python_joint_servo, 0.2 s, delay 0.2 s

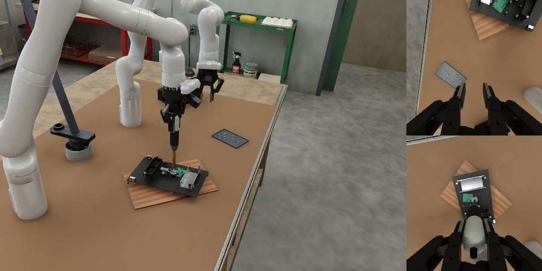R joints 39 26 -2 84 2 70 -50, 428 -14 255, 3 1 -100, -14 -99 -1, 31. L joints 10 15 -1 99 1 65 60, 451 259 251, 0 0 -100, -94 -34 0, 33. Camera 830 -972 829, -25 82 -51, 94 33 6
right.servo_j([0.686, 0.445, -0.043, 1.459, 0.031, 1.214, -0.873])
right.gripper.move(0.031)
left.servo_j([0.170, 0.269, -0.013, 1.734, 0.009, 1.140, 1.038])
left.gripper.move(0.033)

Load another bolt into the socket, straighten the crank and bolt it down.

right.servo_j([0.688, 0.446, -0.043, 1.464, 0.032, 1.208, -0.876])
right.gripper.move(0.021)
